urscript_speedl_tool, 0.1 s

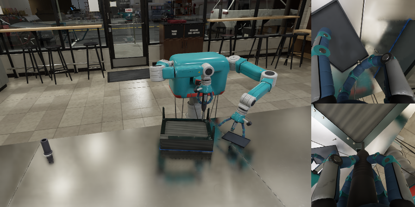R 292 575 1147, 1 100 1, 14 -1 99, 25, tips 0 -19 122, 18 0 122, 0 20 122, -19 0 122. L 451 726 1046, -34 94 -7, -42 -22 -88, 0, tips 0 5 111, 76 0 122, 0 -6 111, -76 0 122. Base. Camera 793, -1 45 89, 100 3 0

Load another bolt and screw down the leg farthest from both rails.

speedl(in_tool([0.000, 0.000, 0.000, 0.00, 0.00, 0.00]), a=5) # right
rq_move(234) # right
set_thumb([0.000, 0.000, 0.000]) # right
set_index([0.000, 0.000, 0.000]) # right
set_middle([0.000, 0.000, 0.000]) # right
set_ring([0.000, 0.000, 0.000]) # right
speedl(in_tool([-0.015, -0.002, -0.020, -0.13, -0.08, 0.69]), a=5) # left
rq_move(255) # left
set_thumb([0.000, 0.000, 0.000]) # left
set_index([0.000, 0.000, 0.000]) # left
set_middle([0.000, 0.000, 0.000]) # left
set_ring([0.000, 0.000, 0.000]) # left
set_base([0.000, 0.000, 0.00])
